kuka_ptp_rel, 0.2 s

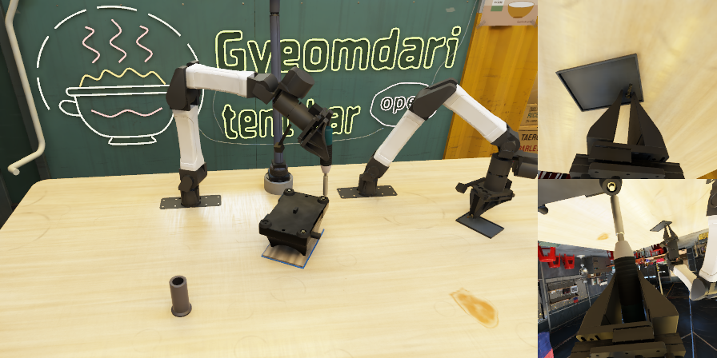R joints 63 -2 94 31 91 0, 260 91 252, 39 74 -54, -89 46 0, 31. L joints -60 25 97 58 90 36, 251 579 19, 1 0 -100, -99 -11 0, 16. Camera 1266 -185 761, -86 10 -49, 12 99 1

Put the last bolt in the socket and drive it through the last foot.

R: GRIP(20.8)
L: PTP_REL {A1 -0.02, A2 0.01, A3 0.01, A4 -0.02, A5 -0.08, A6 0.00}
L: GRIP(6.8)
